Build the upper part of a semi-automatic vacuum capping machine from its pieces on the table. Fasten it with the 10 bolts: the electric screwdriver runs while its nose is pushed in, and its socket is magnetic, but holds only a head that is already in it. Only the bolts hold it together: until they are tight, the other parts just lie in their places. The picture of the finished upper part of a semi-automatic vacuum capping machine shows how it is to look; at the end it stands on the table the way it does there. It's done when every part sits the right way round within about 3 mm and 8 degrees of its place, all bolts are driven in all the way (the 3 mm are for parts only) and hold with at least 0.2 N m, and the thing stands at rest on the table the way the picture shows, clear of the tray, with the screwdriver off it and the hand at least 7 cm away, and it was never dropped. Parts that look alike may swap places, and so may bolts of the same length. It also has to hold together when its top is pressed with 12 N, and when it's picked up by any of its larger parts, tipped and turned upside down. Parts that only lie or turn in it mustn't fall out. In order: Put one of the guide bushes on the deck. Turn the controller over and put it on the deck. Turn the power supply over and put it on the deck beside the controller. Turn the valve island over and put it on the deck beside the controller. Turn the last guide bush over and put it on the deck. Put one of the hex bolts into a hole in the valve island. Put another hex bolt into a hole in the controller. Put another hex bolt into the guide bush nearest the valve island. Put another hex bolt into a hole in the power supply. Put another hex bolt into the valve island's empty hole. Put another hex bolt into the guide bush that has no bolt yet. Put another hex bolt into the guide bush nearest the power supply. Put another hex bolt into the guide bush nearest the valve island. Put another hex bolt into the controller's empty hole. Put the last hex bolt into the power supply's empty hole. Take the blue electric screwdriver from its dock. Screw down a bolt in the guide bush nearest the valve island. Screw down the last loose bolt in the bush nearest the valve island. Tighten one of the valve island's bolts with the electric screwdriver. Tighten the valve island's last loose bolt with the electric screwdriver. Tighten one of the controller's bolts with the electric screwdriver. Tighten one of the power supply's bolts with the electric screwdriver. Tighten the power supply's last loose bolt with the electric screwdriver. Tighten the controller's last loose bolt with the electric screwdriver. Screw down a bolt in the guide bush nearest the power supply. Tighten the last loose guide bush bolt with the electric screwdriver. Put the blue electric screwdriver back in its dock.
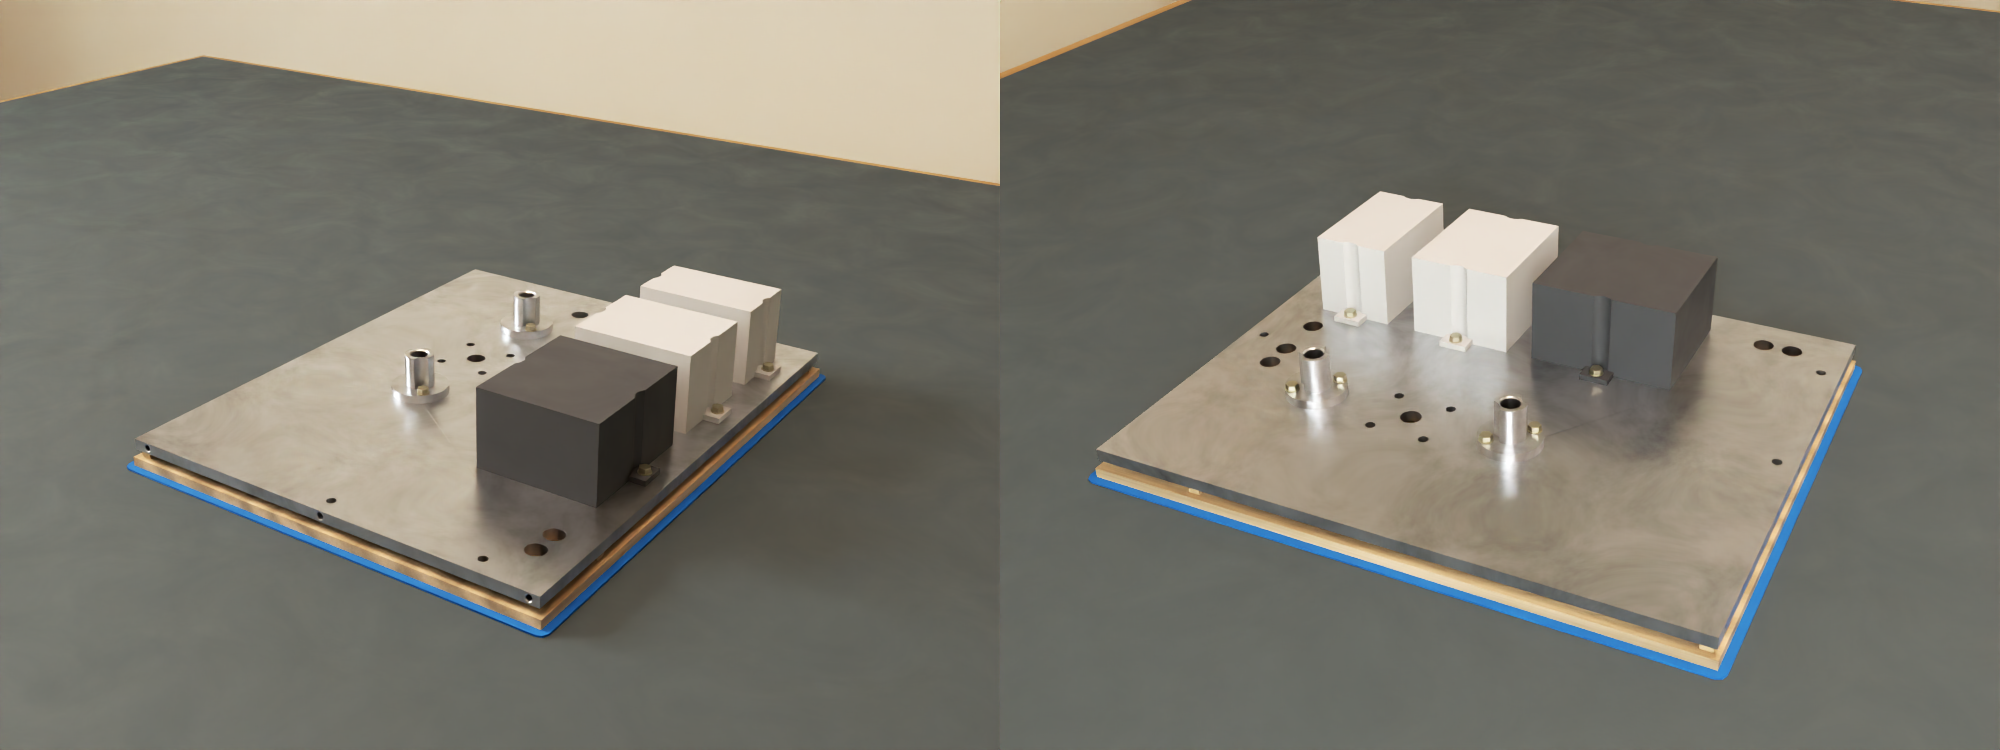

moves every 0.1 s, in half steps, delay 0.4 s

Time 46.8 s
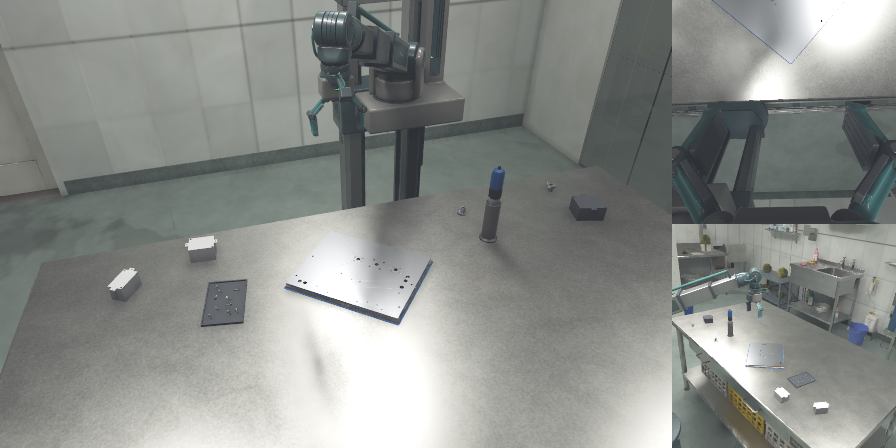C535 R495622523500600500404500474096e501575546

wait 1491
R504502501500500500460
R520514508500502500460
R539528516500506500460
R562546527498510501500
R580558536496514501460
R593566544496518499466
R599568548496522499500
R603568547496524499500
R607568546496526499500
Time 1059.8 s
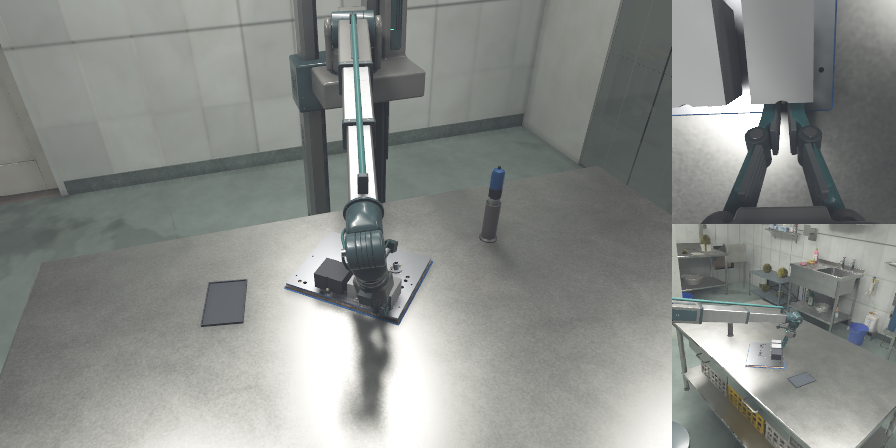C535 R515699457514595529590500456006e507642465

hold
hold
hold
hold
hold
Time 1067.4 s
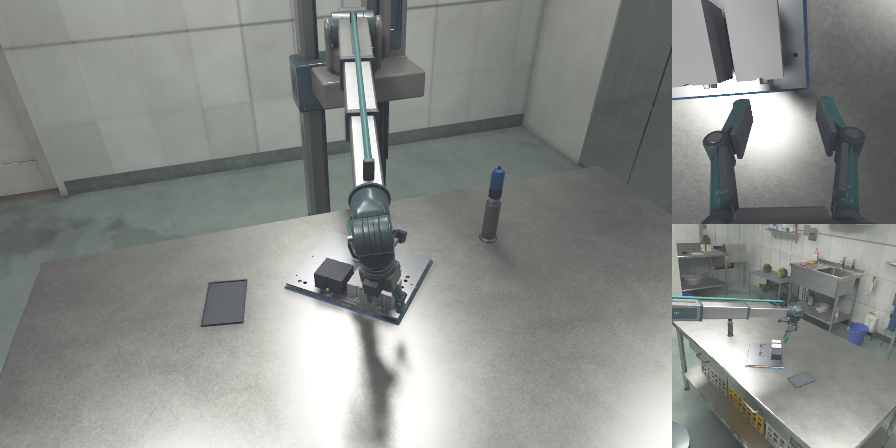C535 R522686451513596524586501450056e516628462

R591462587491532511500
R584464598491534511500
R577468607491536511500
R573472613491536510500
R565474615492536507500
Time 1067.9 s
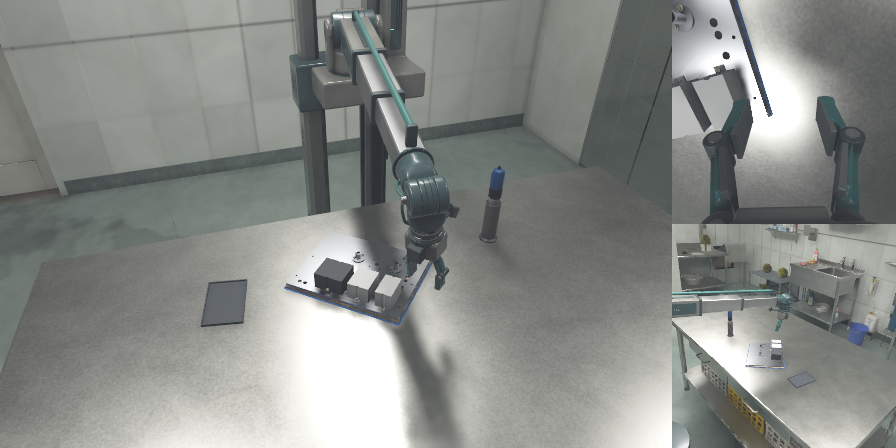C535 R544675461507598516575506434056e538617478

R559476617492534507500
R556476618491534505500
R552476620491532505500
R550478620491530505500
R548480621493526504500
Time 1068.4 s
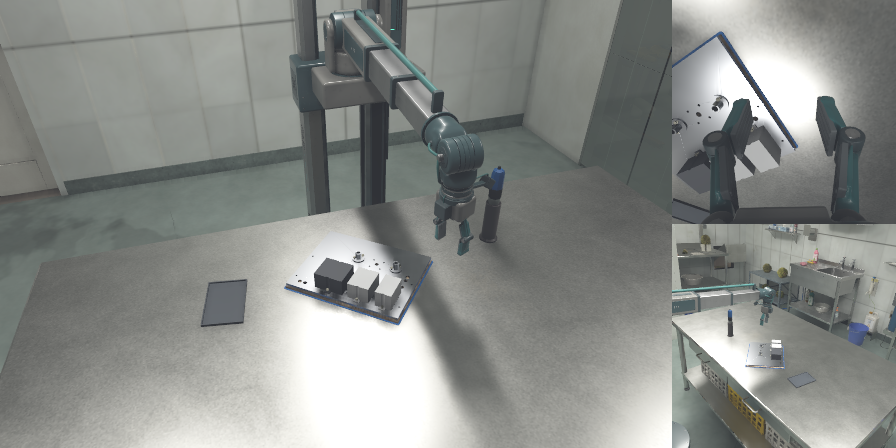C535 R559669483503600509555506417056e552611505

R549486617494522502500
R544490610494518502500
R547498594496514501500
R548504577
R548510553
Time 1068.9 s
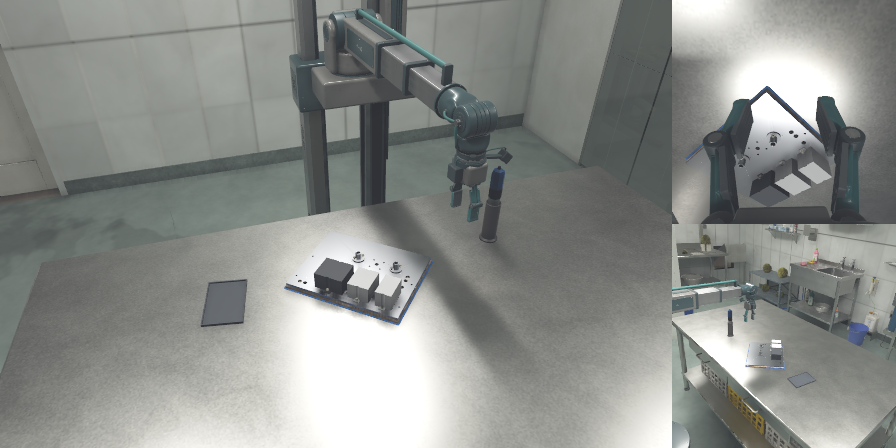C535 R570664508500600502536502407056e561607532

R543512534500502500500
R531510517
R517506507
R507502502
hold
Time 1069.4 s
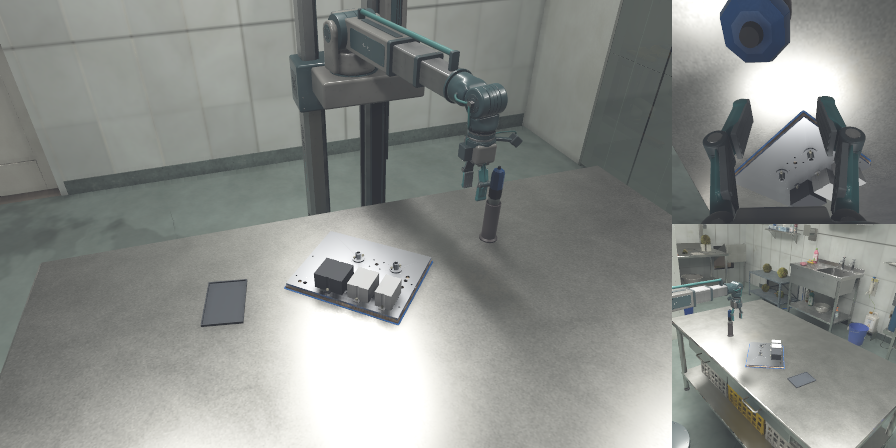C535 R580664525499600499529500404056e569607548

hold
hold
hold
hold
hold
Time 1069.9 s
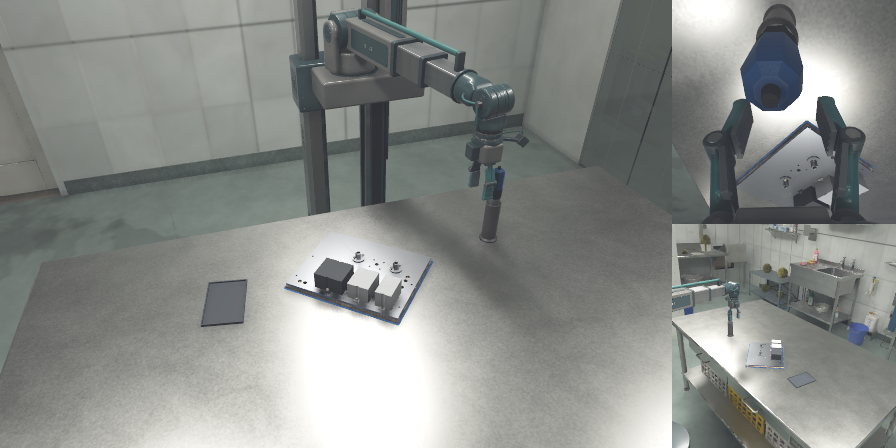C535 R583665527500600499528500404056e571608549

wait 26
R508504506
R522506514500502500500
R538510519500504500500
R549514519
R549514515
R540512512
R528508507
R516506503
R509502501
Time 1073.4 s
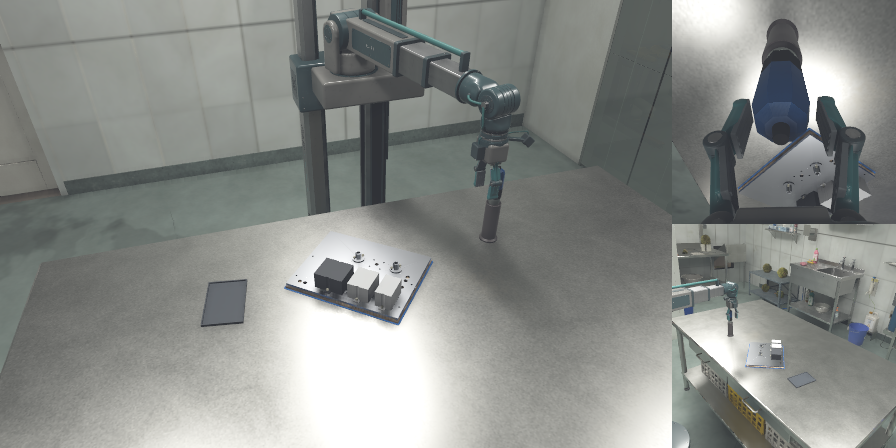C535 R589667529499600499527500404056e577610551

hold
hold
R500500500500500500464
hold
hold
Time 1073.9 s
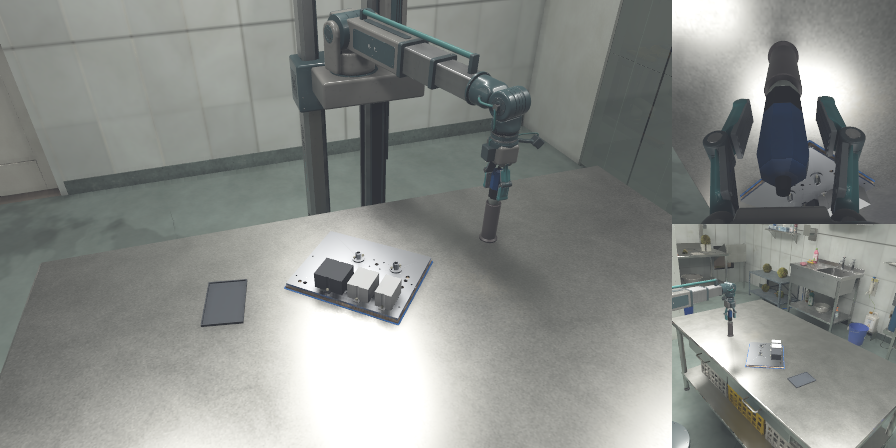C535 R594668530499600499526500404056e581611552

hold
hold
hold
hold
hold
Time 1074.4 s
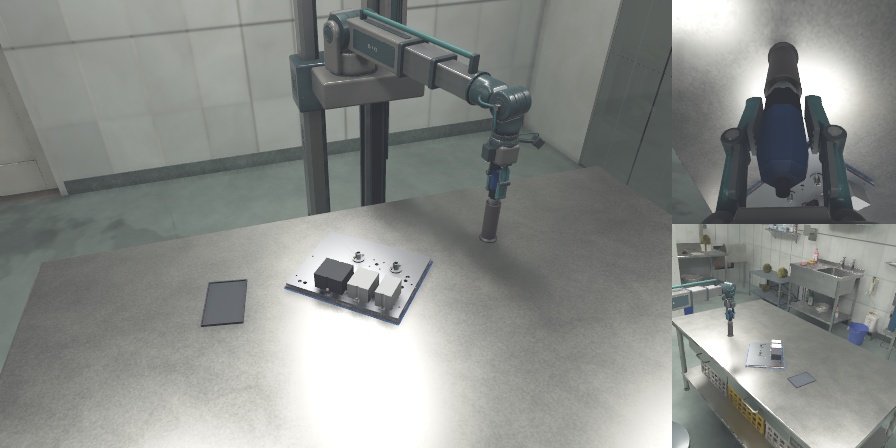C535 R594668531499600500526500404030e581611552

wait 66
R500494500
R502470499
R503438501
R501402502
R499376503
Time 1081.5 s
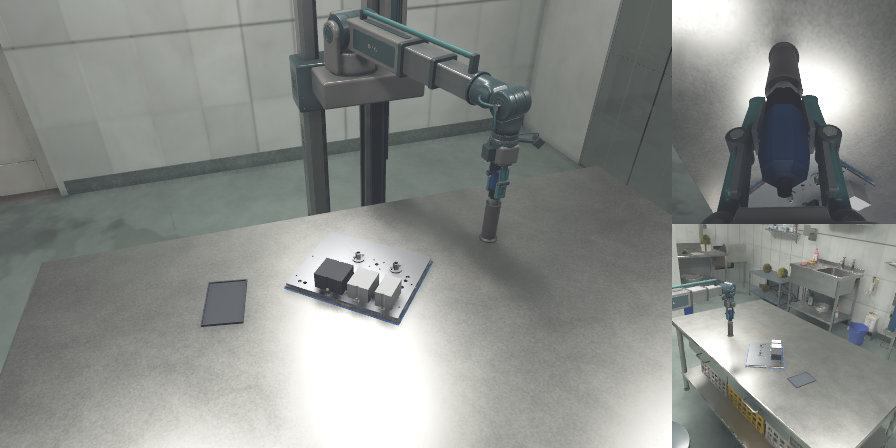C535 R594668531499600500526500404030e581611552

R497364499
R495362498497502499500
R486366503492504494500
R470374510487508492500
R442390516482512489500
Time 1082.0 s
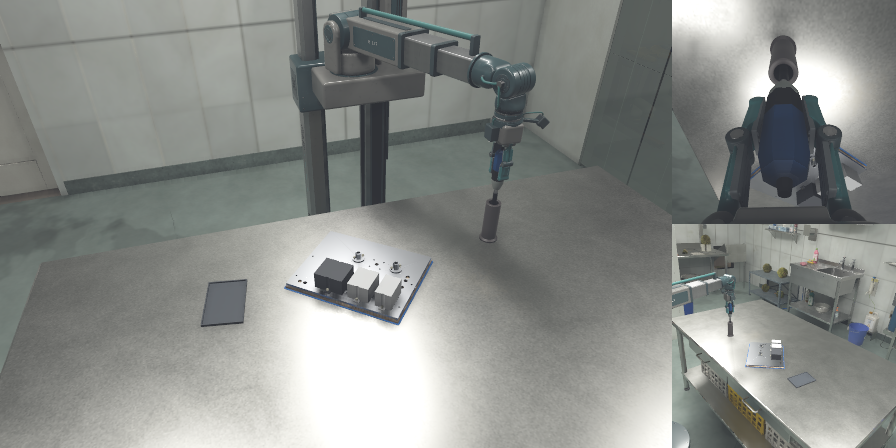C535 R594649531500600499526499404030e581595552

R414408519482518489500
R391430514482524491500
R378450508485528494500
R373470499490530495500
R370486490492532496500
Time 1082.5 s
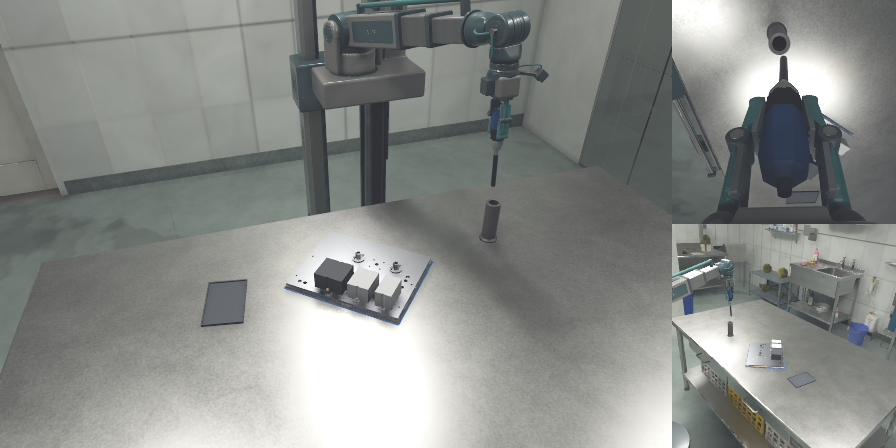C535 R586624532505599490520489403030e571574559

R369500482495532498500
R368512473498534501500
R371524464501534502500
R375532456503534501500
R379542451505532502500
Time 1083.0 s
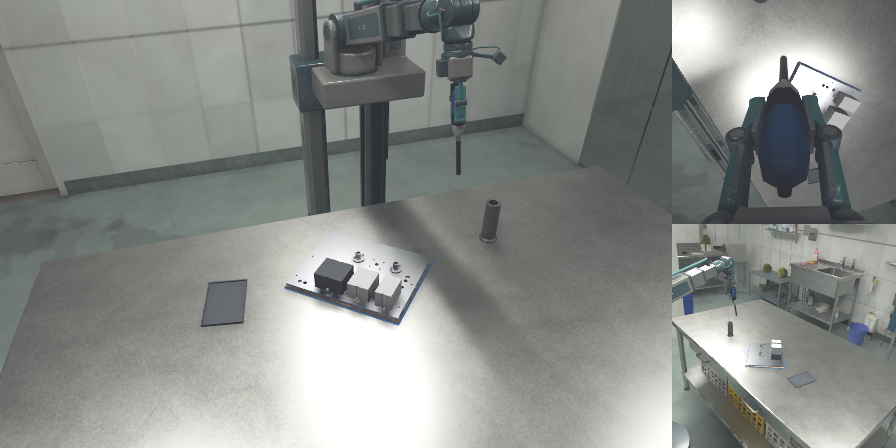C535 R560618532506598481498481402030e548570565

R385550449507532502500
R391562447510530503500
R398572444511528502500
R410584442514524504500
R424592444514522504500
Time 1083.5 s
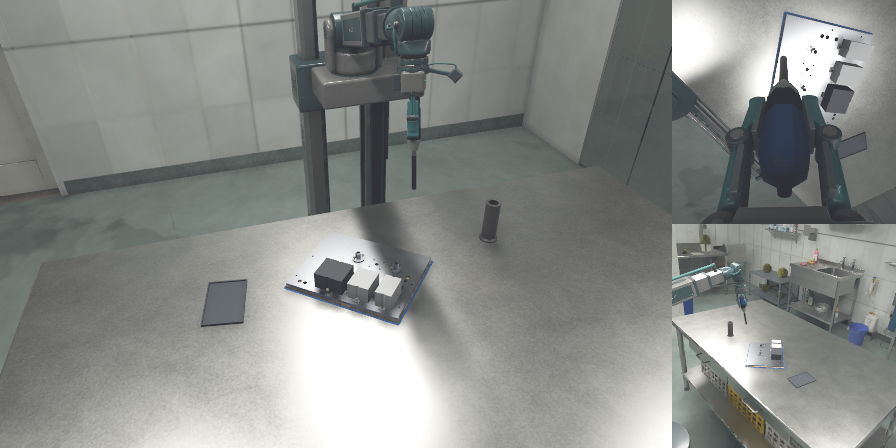C535 R534625523501599483476484404030e529575557

R439594451514518504500
R453592463513514502500
R466584476511508501500
R476574485509504501500
R485560493
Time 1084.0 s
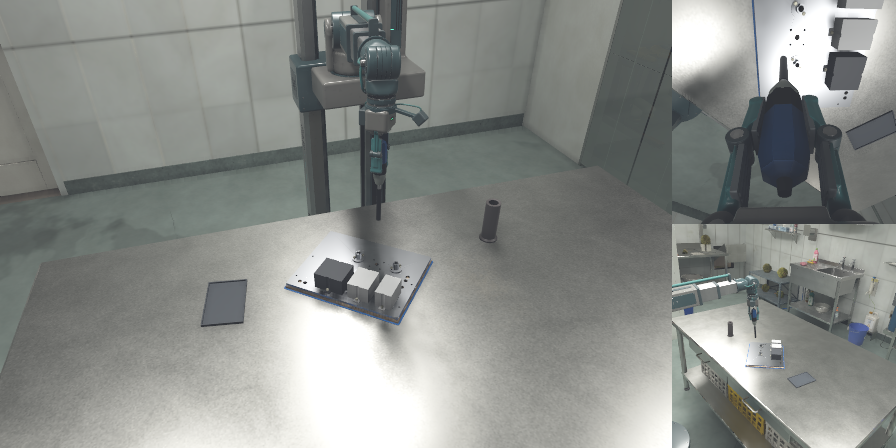C535 R516643512497600493459492409030e516589541

R490546497
R496526499
hold
hold
hold
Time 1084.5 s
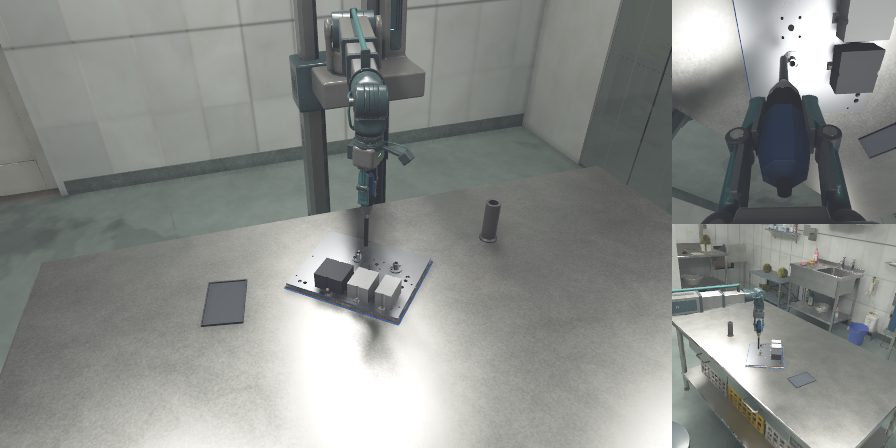C535 R511658508496600499456497410030e512602534

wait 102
R500500500
R497504499
R496508499
R495510498
R495508498
R495506498
R495504498
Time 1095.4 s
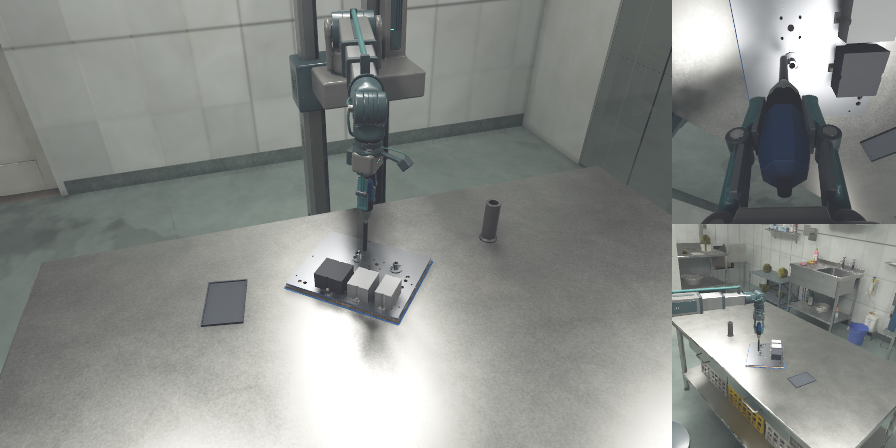C535 R510660508496600499456497410030e511604534

hold
R497502499
hold
hold
hold
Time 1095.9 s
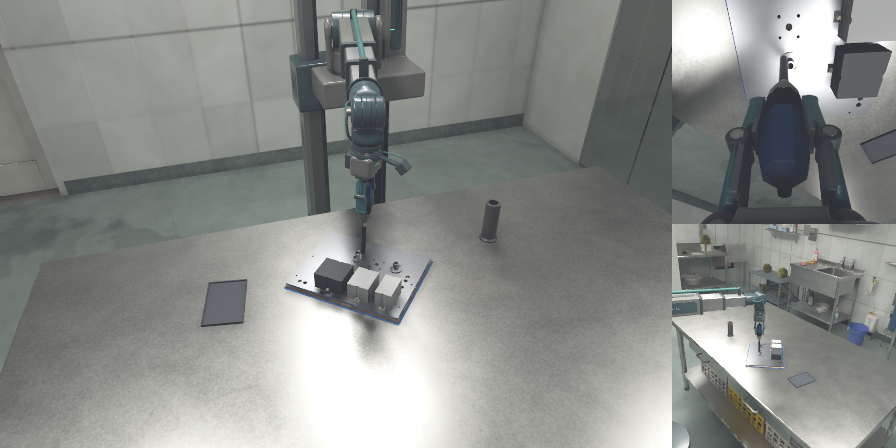C535 R509662507496600499456497410030e510606533

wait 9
R500502500
R500508500
R500512500
R500512500
R500512500
hold
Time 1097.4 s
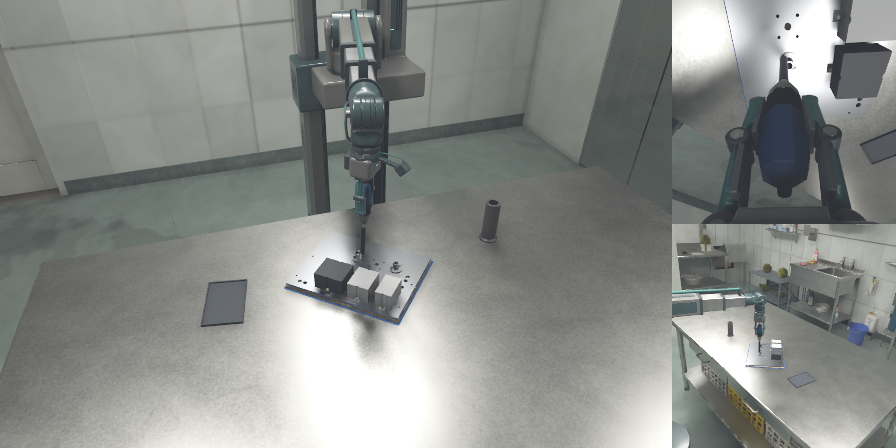C535 R509663507496600499456497410030e510606533

hold
hold
R501508502
hold
R500508500
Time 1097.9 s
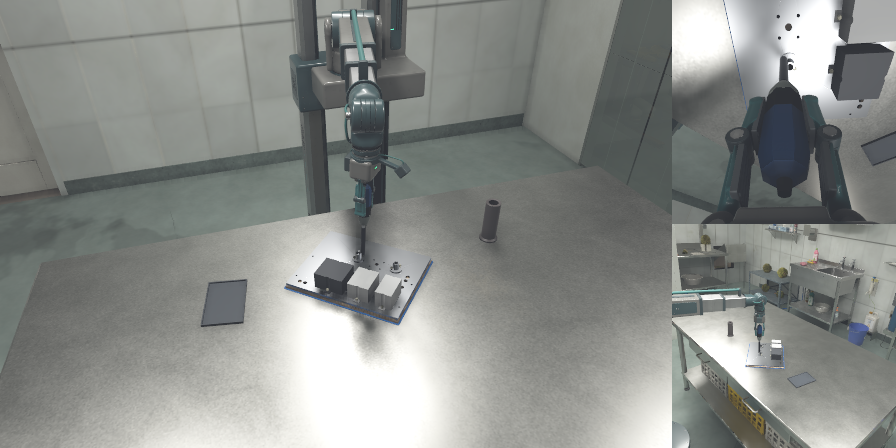C535 R509664507496600498456497410030e510607533

R500508500
R500510500
hold
hold
hold
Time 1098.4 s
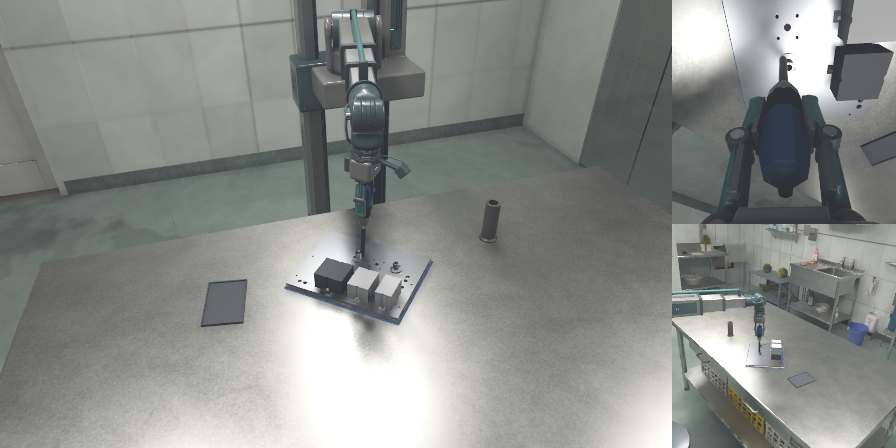C535 R509664507496600498456496410030e510607533

hold
R500510500
hold
hold
hold
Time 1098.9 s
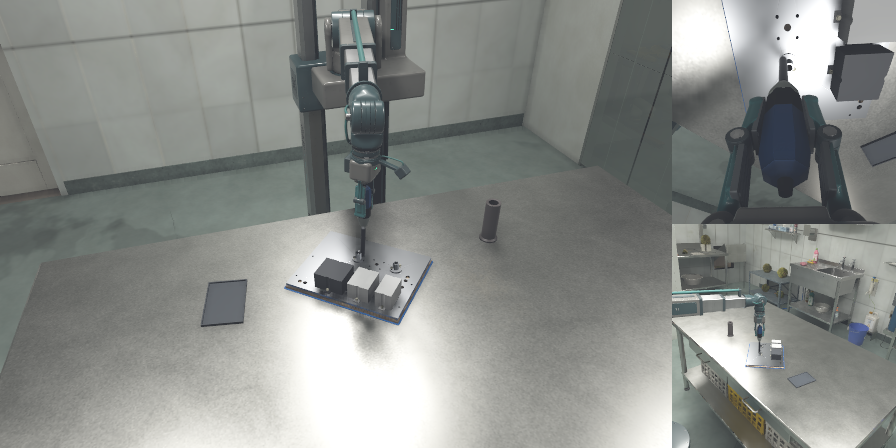C535 R509664507496600498456496410030e510608533

hold
hold
R501510502
hold
hold
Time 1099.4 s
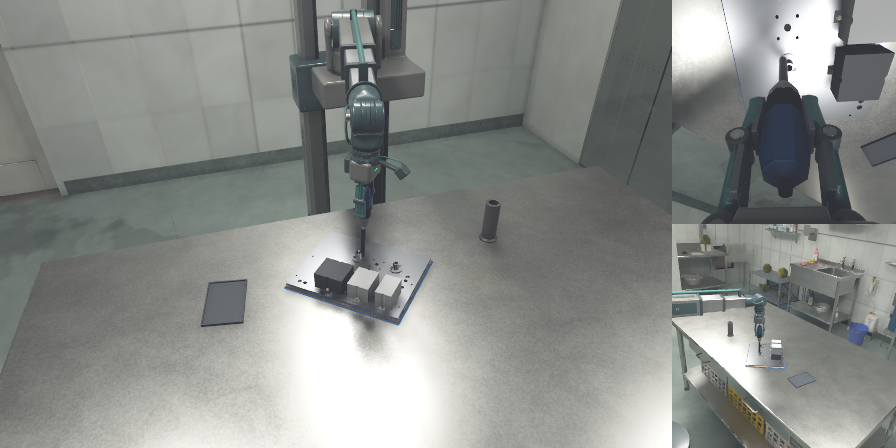C535 R509665507496600498456496410030e510608533

hold
hold
R500510500
hold
hold
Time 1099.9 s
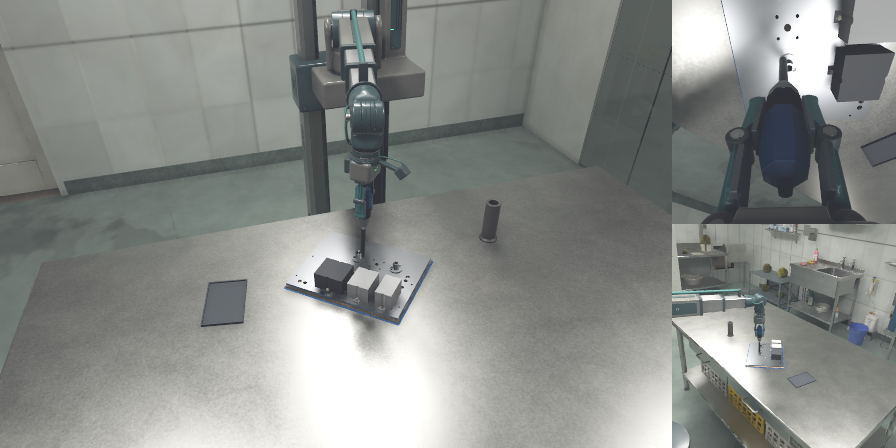C535 R509665507496600498456496410030e510608533

hold
hold
hold
hold
R500510500
